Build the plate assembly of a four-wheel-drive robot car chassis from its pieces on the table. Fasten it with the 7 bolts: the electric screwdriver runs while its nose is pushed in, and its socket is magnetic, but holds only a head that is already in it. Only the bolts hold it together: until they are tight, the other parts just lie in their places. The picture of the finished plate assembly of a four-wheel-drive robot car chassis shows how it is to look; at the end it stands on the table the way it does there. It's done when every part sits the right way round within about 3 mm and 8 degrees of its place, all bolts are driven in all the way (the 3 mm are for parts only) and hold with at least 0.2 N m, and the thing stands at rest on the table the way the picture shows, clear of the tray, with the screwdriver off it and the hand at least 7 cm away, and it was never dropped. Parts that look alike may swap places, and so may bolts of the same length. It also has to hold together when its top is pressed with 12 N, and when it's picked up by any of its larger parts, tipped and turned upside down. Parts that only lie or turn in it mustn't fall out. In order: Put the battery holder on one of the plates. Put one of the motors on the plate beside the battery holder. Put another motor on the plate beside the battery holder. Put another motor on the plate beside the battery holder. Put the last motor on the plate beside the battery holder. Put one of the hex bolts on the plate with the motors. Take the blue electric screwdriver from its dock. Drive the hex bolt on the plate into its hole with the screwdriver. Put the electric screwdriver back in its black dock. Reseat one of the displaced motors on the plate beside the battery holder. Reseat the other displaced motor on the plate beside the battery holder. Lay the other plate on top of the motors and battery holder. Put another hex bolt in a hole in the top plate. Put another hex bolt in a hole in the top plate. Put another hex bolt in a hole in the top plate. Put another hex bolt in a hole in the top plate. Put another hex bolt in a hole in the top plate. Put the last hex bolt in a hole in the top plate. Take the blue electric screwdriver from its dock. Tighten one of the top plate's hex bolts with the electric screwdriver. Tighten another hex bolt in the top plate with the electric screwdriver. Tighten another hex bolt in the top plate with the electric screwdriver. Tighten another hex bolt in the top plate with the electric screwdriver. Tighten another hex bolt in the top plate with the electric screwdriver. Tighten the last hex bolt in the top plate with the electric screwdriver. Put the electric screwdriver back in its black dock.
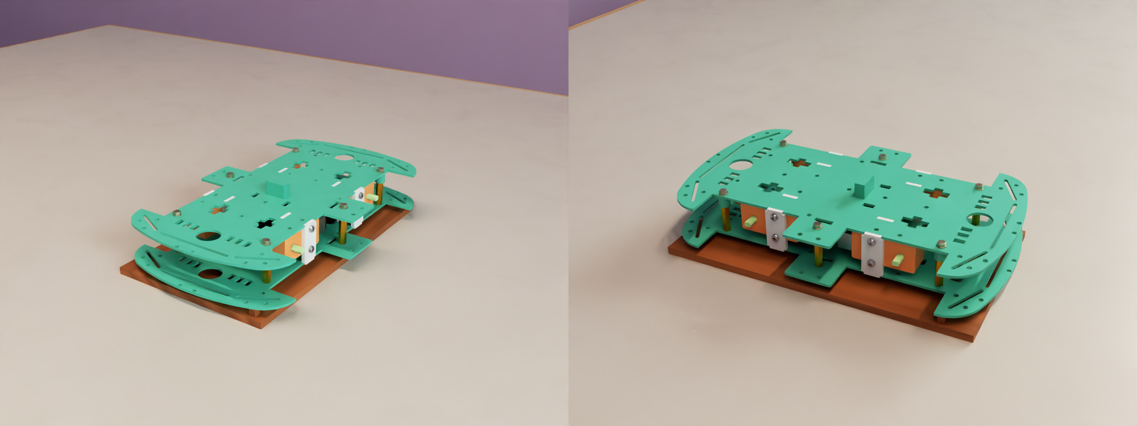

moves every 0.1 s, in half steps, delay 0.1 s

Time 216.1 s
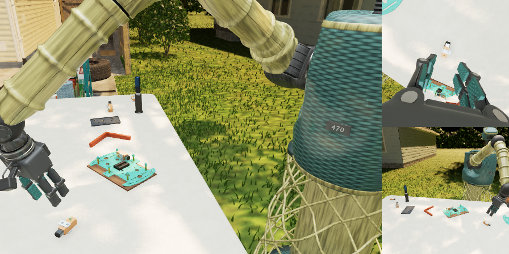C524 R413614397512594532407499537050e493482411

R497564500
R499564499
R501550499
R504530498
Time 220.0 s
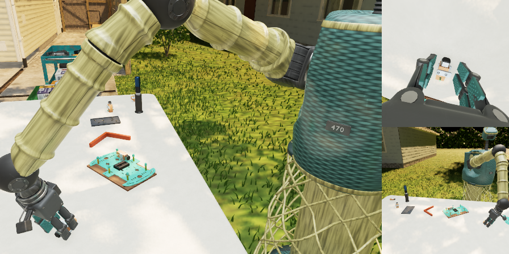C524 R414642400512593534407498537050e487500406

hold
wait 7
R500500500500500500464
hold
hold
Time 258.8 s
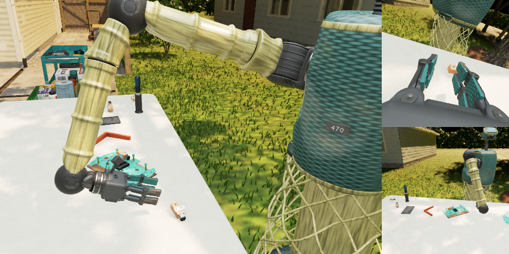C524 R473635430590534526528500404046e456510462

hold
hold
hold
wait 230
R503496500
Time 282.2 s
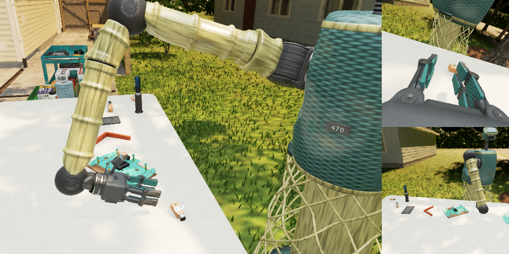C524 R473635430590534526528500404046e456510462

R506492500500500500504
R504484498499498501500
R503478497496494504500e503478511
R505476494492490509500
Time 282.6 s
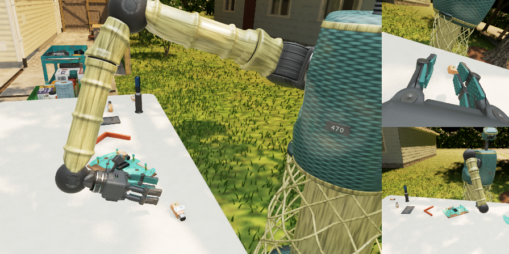C524 R473632429589536528530499405050e457507464

R510478495486486512500
R514482494484480515500
R517484491484476518500
R516488488484474518500
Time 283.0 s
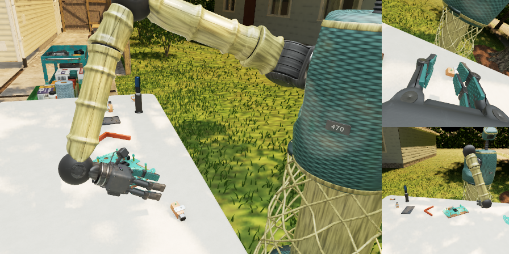C524 R476628428580549535543493410050e460498464

R515492487484472518500
R515494489484470518500
R515494489485470516500
R518494489488468513500
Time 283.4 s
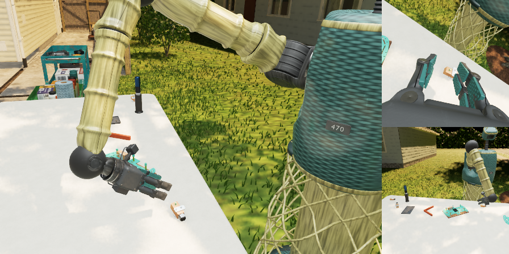C524 R479627426565562544563489423050e465489460

R516494488489468515500
R515496489491468513500e527468473
R515496492492468512500
R515496492495466512500
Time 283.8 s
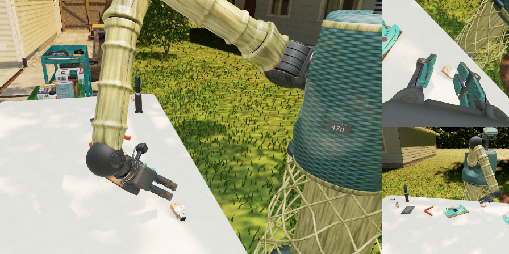C524 R482627424549570552578491438050e469484455

R515496489498466511500
R516498488499466510500
R517500491499466510500
R515500492502466510500e536482446
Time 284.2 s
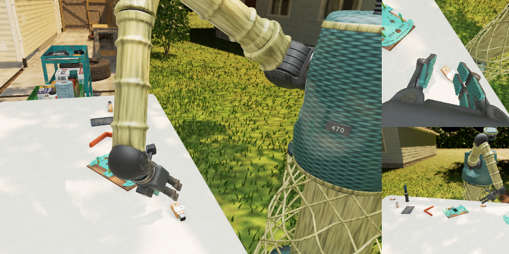C524 R485626422526575561593497463050e478476442

R517500491503464508500
R516500488505464507500
R516498488507466507500
R517500491510468507500
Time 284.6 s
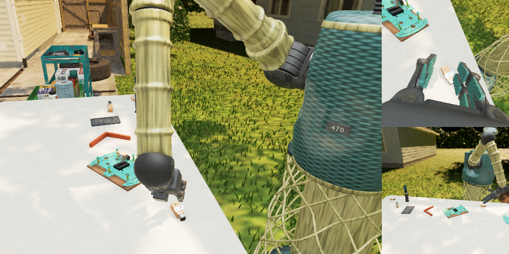C524 R489626420505573568599503489050e487474429

R514502494512466505500e541504434
R514504491514466505500
R515502489516468504500
R516502488517468505500
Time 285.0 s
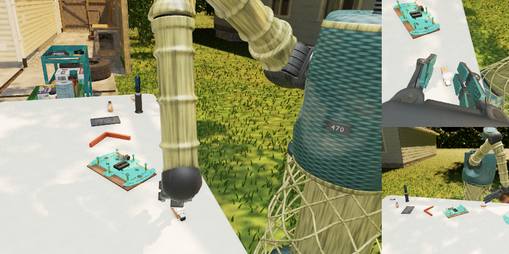C524 R492627418485566574599506514050e496475414

R516500488517468505500
R517500491519470503500e548520438
R518500492523472502500
R517504494523474502500
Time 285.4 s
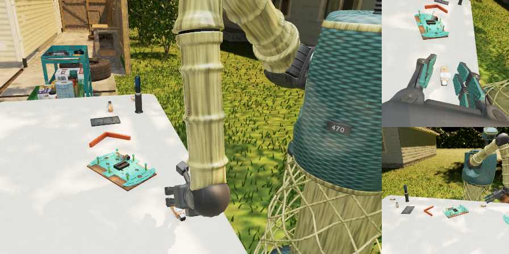C524 R495627416467554577593505537050e507479400

R514512491521476503500
R511520494517482502500
R507524495513488501500
R503524497507492501500e506532476
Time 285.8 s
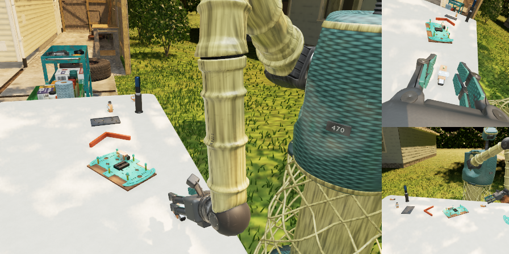C524 R497631414455543578587500550050e515487389

R501520499
R501512501
hold
hold
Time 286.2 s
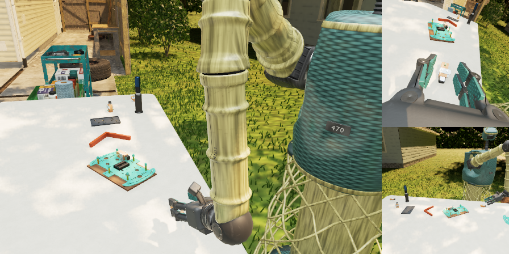C524 R498634414454542578586500551050e514491387

hold
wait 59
R501496499
R500490497
R501484499
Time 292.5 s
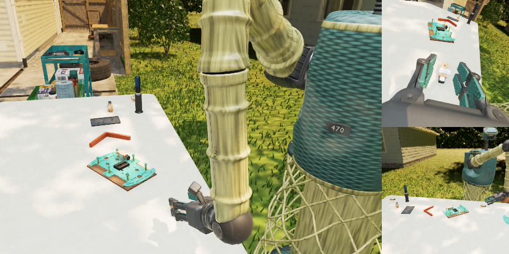C524 R498633414454542578586500551050e515490387

R506482500503500500500
R507486501
R506494503504500501500
R504504501504500501500
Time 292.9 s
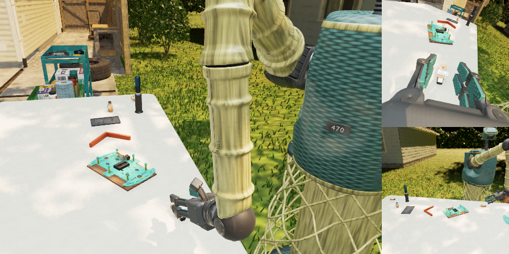C524 R499630414454541579586499551050e516488387

R504514501504500501500
R503516500
R500514500
R500508500
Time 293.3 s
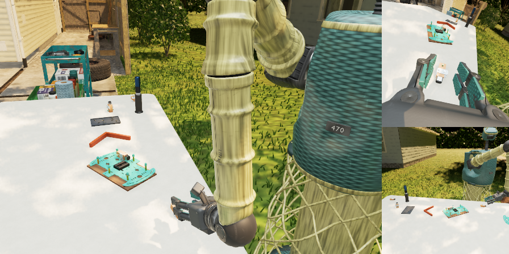C524 R499633414453539580586499551050e516492385

hold
hold
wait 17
R499502501
R497506506
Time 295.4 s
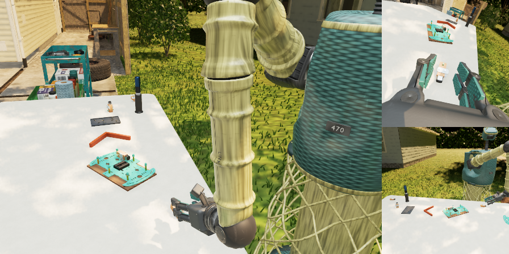C524 R499633414453539579586499551050e516492385

R492512512e485512502
R488518519
R485522522
R487522523
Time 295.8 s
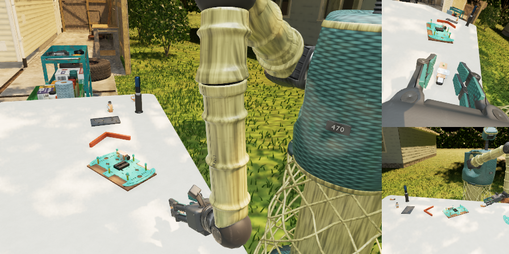C524 R497637418454539580586498551050e513495385

R491518519
R495514514
R496508507
R499502504
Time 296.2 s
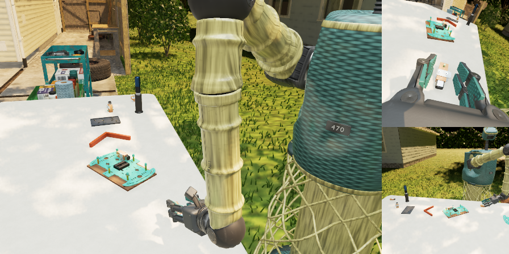C524 R495640421453539580586499551050e512498384

R500500503
hold
hold
hold
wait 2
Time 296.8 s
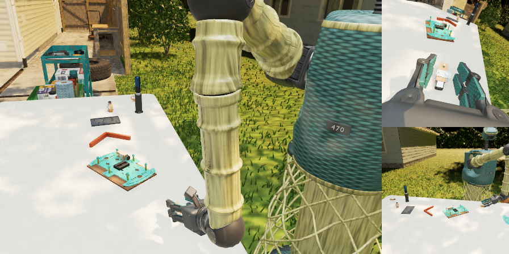C524 R495640422453539579586499551050e512498384

hold
hold
hold
hold
R500500500500500500464
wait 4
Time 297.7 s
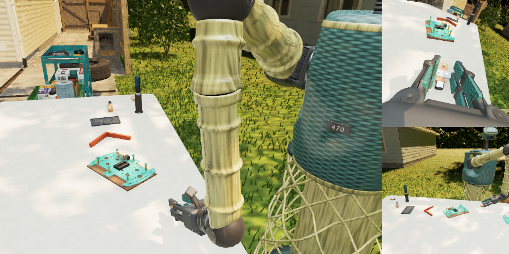C524 R495640421453539579586499551033e512498384

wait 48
R500498500
R501492499
R500480500
R497464500500500497500e497464521
R489456498500500492500
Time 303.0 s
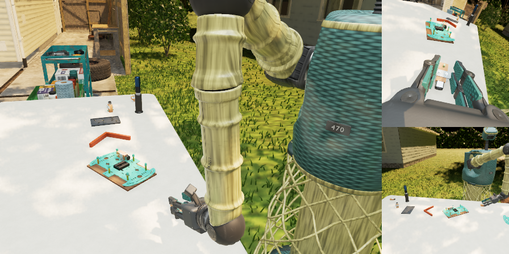C524 R495636421454539579586498551033e512494386

R476456497498498485500
R464464497496498478500
R457476496494496471500
R453486495494494468500e434466584
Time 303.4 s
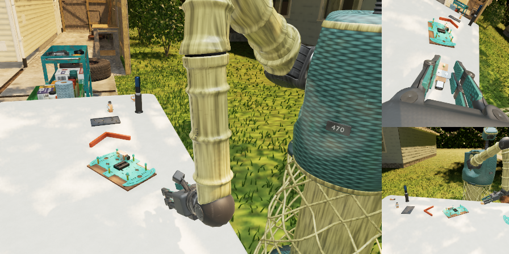C524 R488629421459549577584486553033e504483399

R453492495494494465500
R453494495493494466500
R453494495491492468500
R453494495490490466500
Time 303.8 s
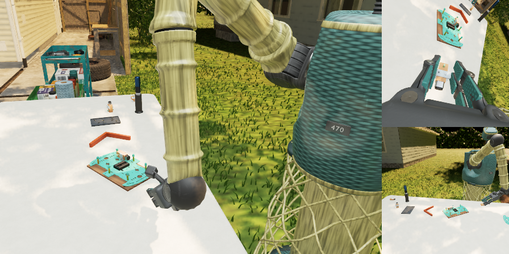C524 R478627420470562573575468558033e491478418

R452496494491490465500
R450498495491490465500e439504593
R450496495490490466500
R449496497489490468500
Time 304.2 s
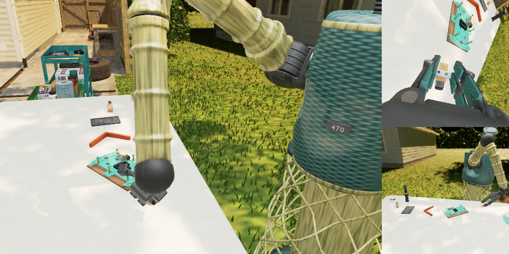C524 R467627419483573566560455566033e479478437

R449498494489488468500
R451502491487488469500
R451502491487488469500
R452502494487488469500e460534577
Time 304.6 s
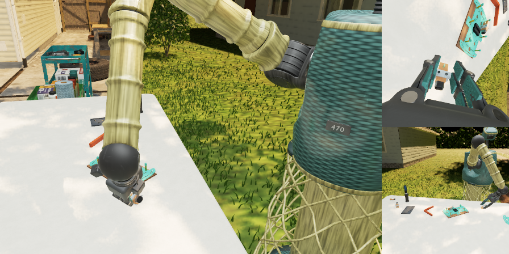C524 R456627417496581558542449575033e470483454

R450502495486488468500
R450502495484488470500
R452502494485486472500
R454502494485486472500
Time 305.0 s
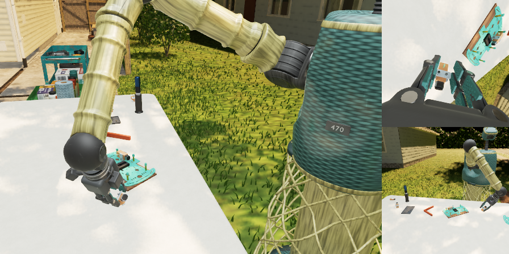C524 R445627416510587549523450584033e462491469

R454502494483486471500
R453504495482486473500
R453506495482486473500
R453506495482486473500e478556542
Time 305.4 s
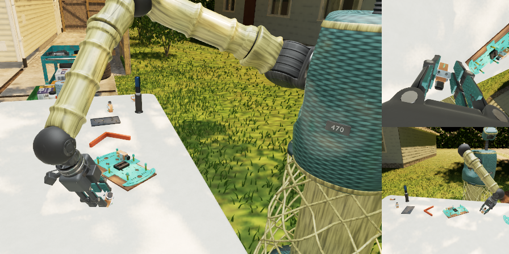C524 R435628415524589539503459591033e457501478

R453504495479486473500
R453506495478488474500
R453508492478488474500
R454512491479486475500
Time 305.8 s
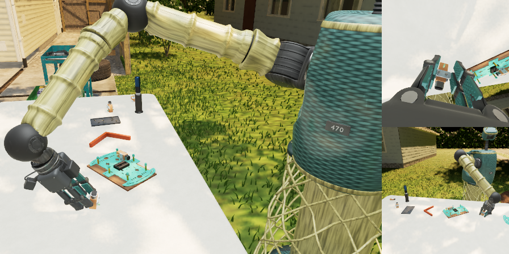C524 R424630413539588528487475596033e453513484

R453514492478486477500
R456518495478488477500
R460524496479490478500
R470532497484492485500
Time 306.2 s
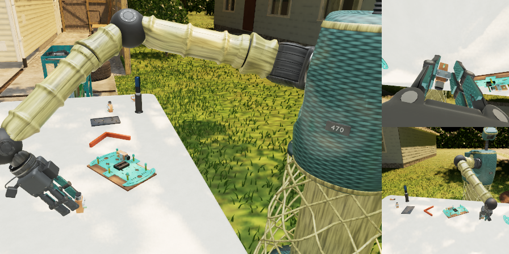C524 R415634412552583519475494597033e451525482

R481538497490494491500
R491534498494496495500
R500528497
R504518498
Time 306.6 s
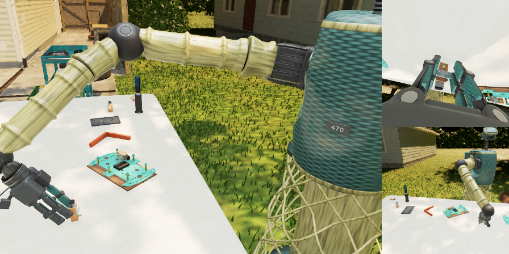C524 R412641412556581516472500596033e450532479

hold
R503500500
hold
hold
hold
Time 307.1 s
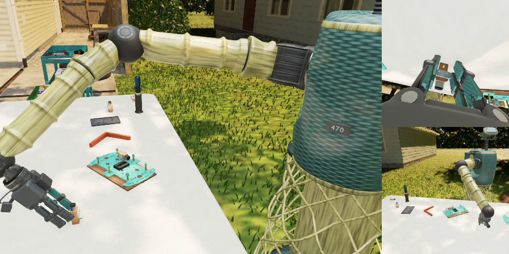C524 R412642412555582516472500596033e450533478

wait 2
R503500500
R504502501
R506502503
R506504503499500499500
R506506503
hold
